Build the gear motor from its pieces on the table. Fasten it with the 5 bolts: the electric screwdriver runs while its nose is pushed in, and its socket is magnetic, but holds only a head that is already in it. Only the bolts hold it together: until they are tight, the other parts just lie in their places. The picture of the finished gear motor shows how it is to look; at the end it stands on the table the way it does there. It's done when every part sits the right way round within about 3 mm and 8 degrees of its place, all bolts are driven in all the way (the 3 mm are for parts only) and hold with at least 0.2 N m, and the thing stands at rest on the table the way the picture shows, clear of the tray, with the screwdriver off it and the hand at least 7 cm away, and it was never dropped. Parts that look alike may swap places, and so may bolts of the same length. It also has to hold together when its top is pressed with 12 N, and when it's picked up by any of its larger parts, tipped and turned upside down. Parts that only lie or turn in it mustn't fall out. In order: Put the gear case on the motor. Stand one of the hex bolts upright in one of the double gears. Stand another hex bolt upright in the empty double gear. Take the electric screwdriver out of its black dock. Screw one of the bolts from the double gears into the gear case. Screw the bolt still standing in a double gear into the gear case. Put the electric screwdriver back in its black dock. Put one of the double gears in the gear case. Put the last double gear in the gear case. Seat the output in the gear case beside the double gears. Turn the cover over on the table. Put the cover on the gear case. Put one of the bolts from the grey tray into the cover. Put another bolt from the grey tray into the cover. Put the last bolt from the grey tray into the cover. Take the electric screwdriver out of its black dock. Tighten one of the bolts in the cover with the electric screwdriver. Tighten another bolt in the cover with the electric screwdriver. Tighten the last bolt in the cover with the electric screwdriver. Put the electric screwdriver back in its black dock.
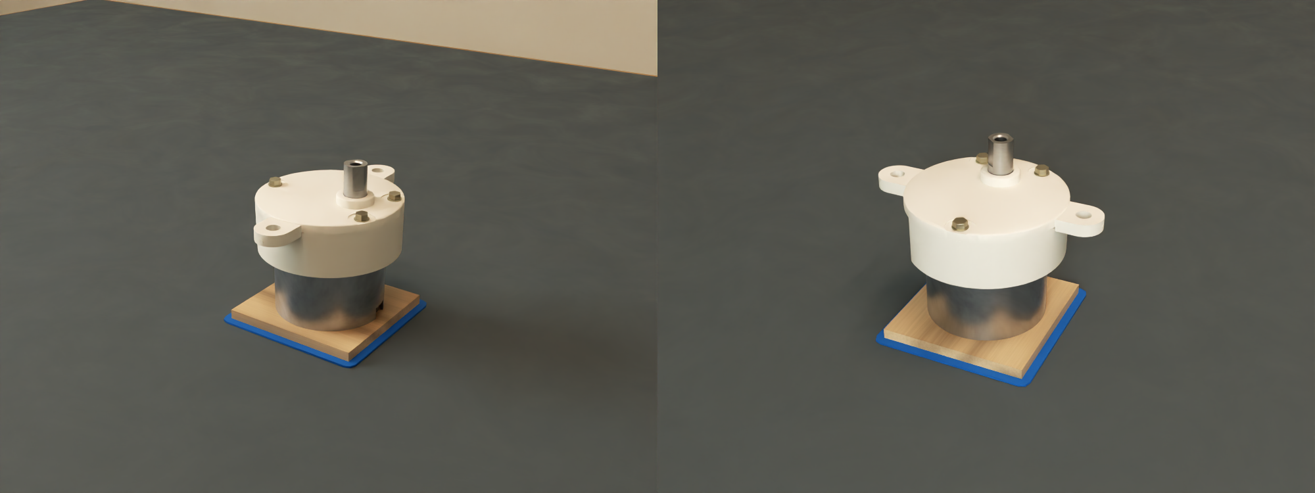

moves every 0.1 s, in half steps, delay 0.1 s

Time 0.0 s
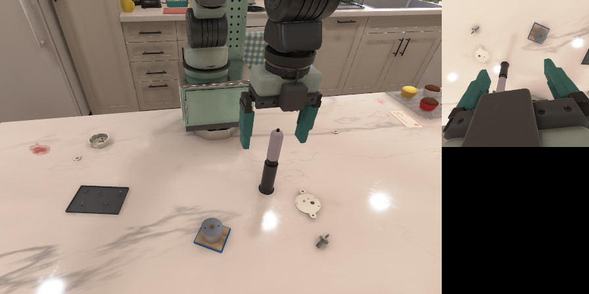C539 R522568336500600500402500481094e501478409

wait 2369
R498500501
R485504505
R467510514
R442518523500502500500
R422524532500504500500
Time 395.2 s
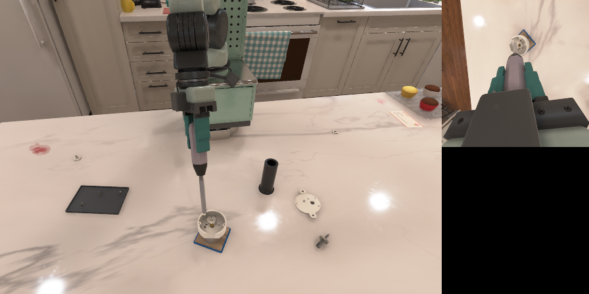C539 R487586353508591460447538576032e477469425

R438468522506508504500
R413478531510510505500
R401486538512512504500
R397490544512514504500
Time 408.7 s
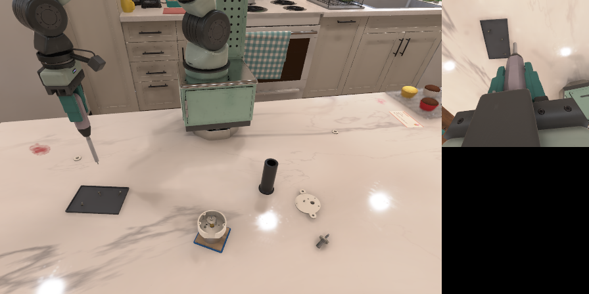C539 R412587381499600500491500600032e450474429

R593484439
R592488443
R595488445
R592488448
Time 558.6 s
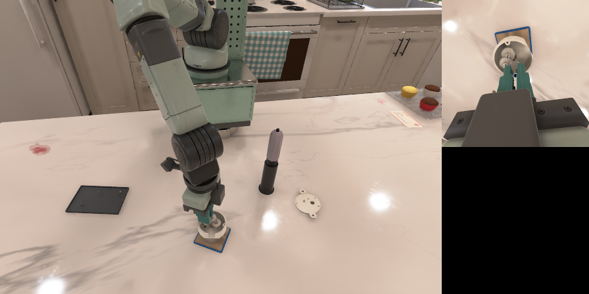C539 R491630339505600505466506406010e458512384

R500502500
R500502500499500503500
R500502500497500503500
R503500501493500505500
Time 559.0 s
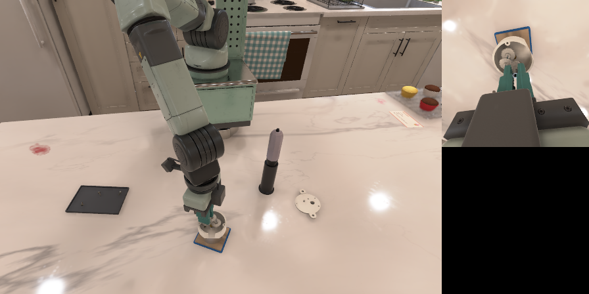C539 R491630339503600504466505406010e459512383

R503500501491500505500
R503500501494500506514
R501500502497500503510
R500500500
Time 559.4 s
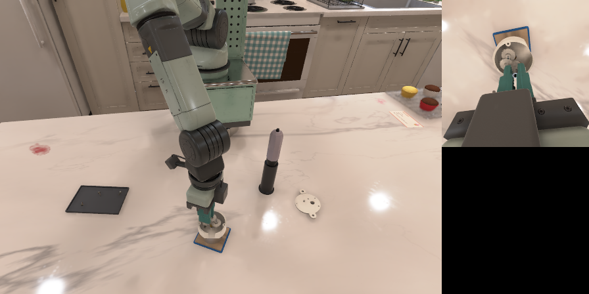C539 R491630339500600500466499406014e463509384

hold
hold
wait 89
R500496500
R500480500
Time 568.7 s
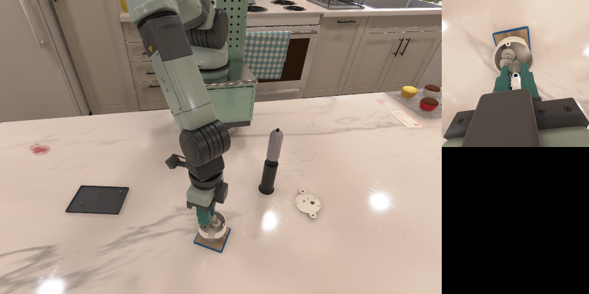C539 R491630339500600499466499406020e463509384

R502466499
R512462493499498503500
R528468488496494506510
R540474481491484510500
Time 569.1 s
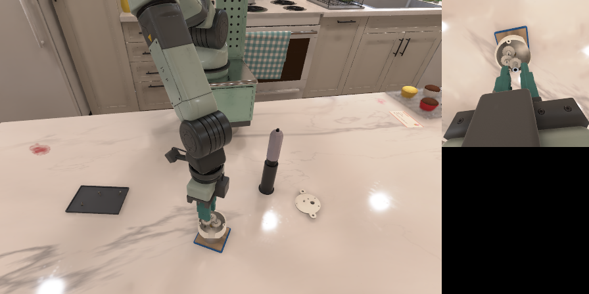C539 R492624338499600499466499406020e464505386

R548484479486476516500
R551490475483474519500
R553494477483472519500
R552496479485470518500
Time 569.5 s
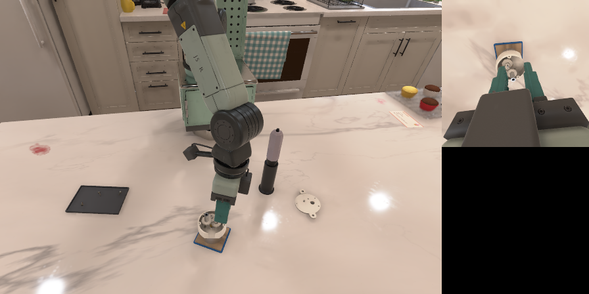C539 R503620333488598487484485402030e481501385

R555496482486470520500e567502497
R557496486486470520500
R559498487488470519500
R559500492488470521500
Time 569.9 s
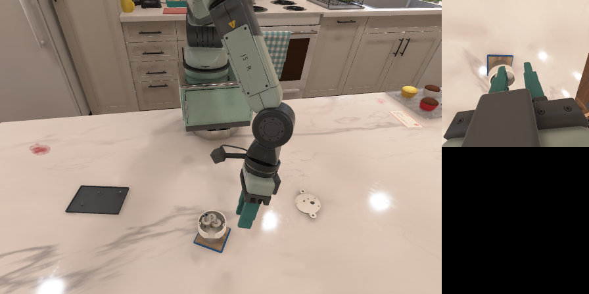C539 R515619330479594474510475404030e495502385

R558502496490468520500
R561504504490468520500
R558504509492468520500
R560506514492468520500
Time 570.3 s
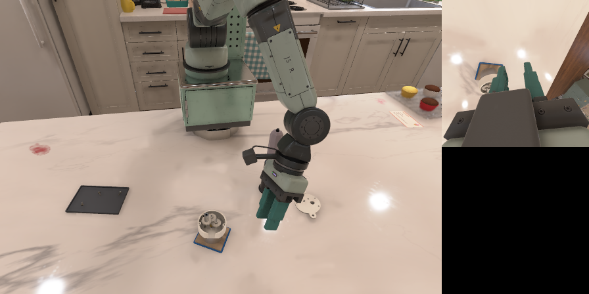C539 R528620329473588461535472411030e509504387

R555506518494468519500
R554508525494468519500
R551508530493466517500
R550510537495466517500
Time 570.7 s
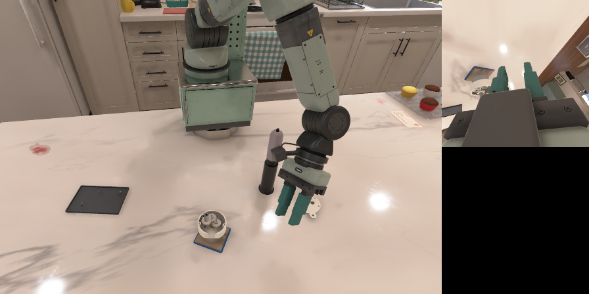C539 R539621333471583452557474422030e518505389

R544510539497466516500e537508514
R542512545497466516500
R538514546497466516500
R535516549497464516500
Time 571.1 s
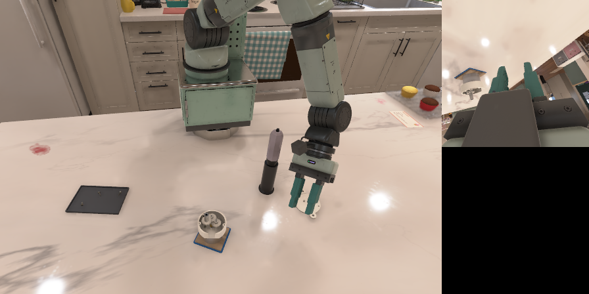C539 R549623342475578443578481440030e527506393

R529516551498466513500
R528518554498464511500
R525518553497464510500
R524520555496464508500
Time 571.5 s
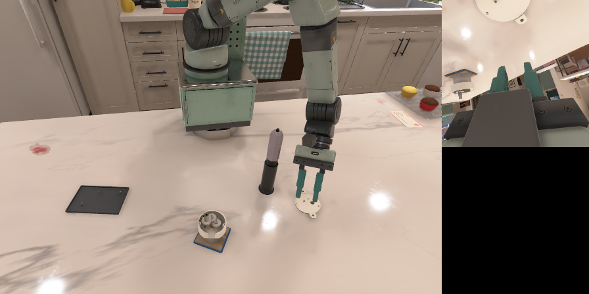C539 R556627354485574435594490467030e536508398

R523520551496464508500
R519524548496462506500
R519526546495464504500
R516534545497472503500
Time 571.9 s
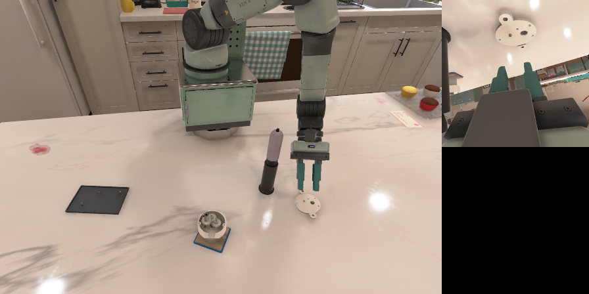C539 R560631364498572431599494491030e540510399

R514538538498478501500
R506540523498486501500
R501534508
R501518502
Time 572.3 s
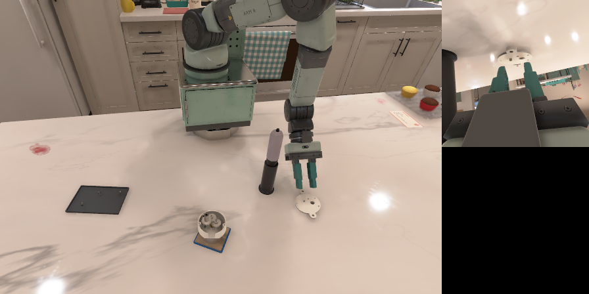C539 R563639371509571430600495508030e545518399

hold
R500500500
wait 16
R500502500
R500508500
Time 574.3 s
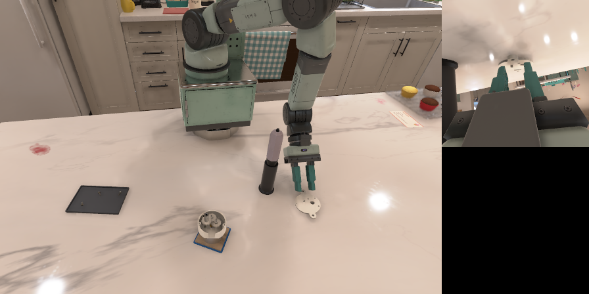C539 R563641372509571430600495508030e545521398

R500516500
R500516500
R500512500
R501508502
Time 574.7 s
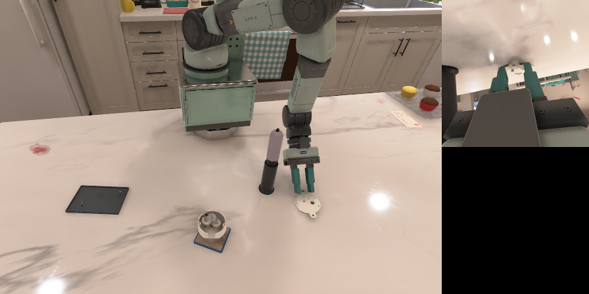C539 R563644372509571430600495508030e546524398

R500506500
R500502500
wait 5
R500502500
hold
R500504500
hold
hold
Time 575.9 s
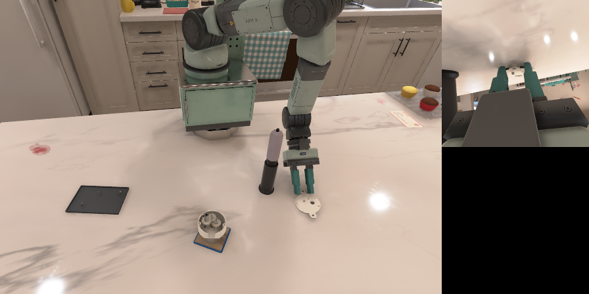C539 R563645372509570430600495508030e547524398

hold
hold
hold
R499502498
R499502498502500499476
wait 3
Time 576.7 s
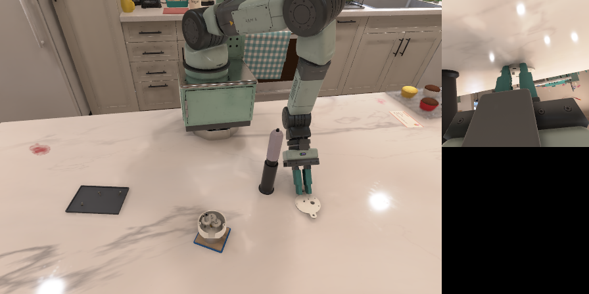C539 R563645372509571430600495508017e546524398

hold
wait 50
R503494501
R503478501e489482500
R501470502501504497500
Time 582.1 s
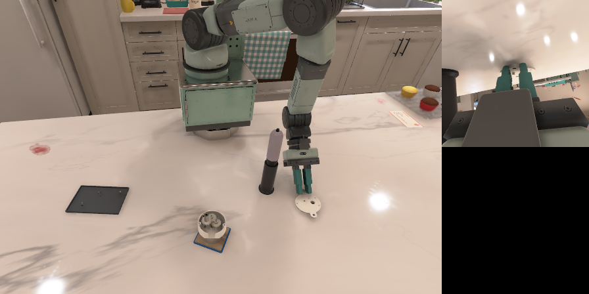C539 R563644372509571430600495508017e546524398

R501476502505514496500
R501484502509522497500
R501488504511530494500
R501488504511534494500
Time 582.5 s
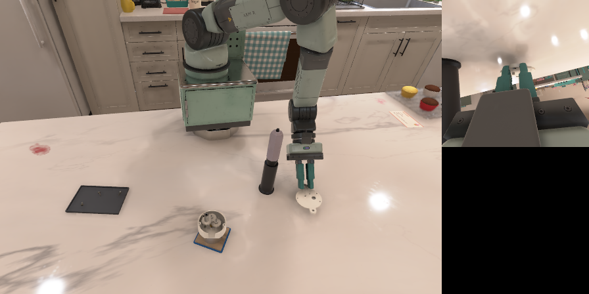C539 R563639372501574433599491493017e543517398

R502490506511536494500
R504490505508538493500
R502492506508538493500
R502490506505538492500
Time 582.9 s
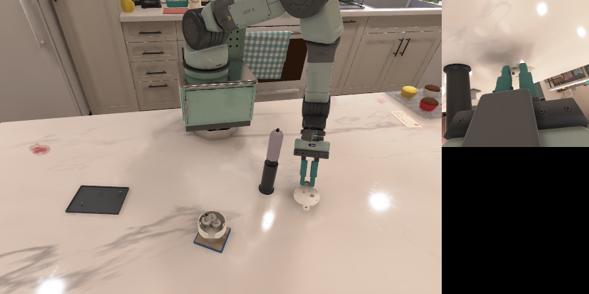C539 R564637374489579439594488468017e543515399

R504490505502538493500
R506490506500538494500
R505492507500538494500
R505492507497538492500
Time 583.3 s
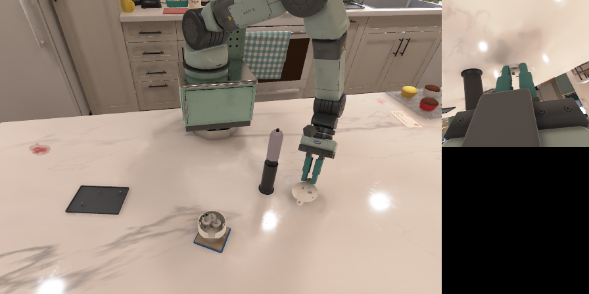C539 R565635375477580445581484443017e543515399

R505492507495538493500
R506490506494538494500
R506490506491536493500
R507490508491536493500e507510502
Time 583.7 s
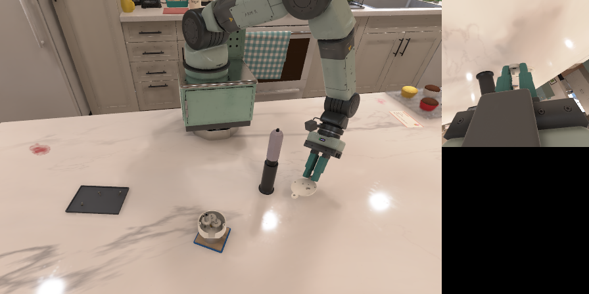C539 R566633376466580450560478423017e544516400

R507492508488536491500
R508492505487536492500
R508492505487534492500
R506492506484536491500
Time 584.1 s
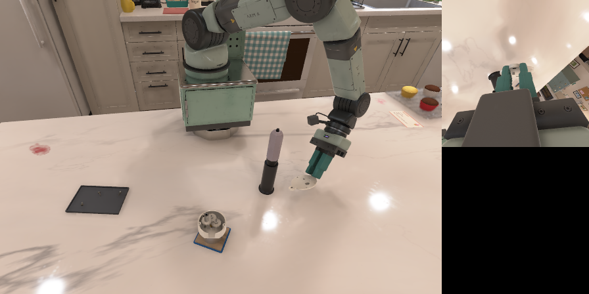C539 R568631378458578453537467413017e547518401

R506492506484534491500
R509492507482534492500
R508492505481532490500
R508492505479532488500
